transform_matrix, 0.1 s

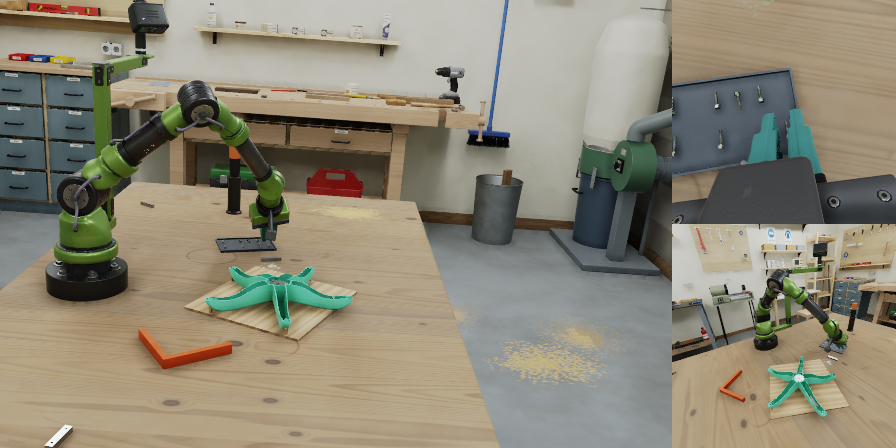R 358 330 37, -8 62 -78, 94 30 15, 12. Camera 527 -1404 626, 1 95 -30, 100 2 7
matrix: -0.329 0.941 -0.076 0.358 0.723 0.303 0.621 0.330 0.608 0.150 -0.780 0.037; gripper: 0.012

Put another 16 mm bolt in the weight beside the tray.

matrix: -0.329 0.941 -0.076 0.360 0.723 0.303 0.621 0.330 0.608 0.150 -0.780 0.033
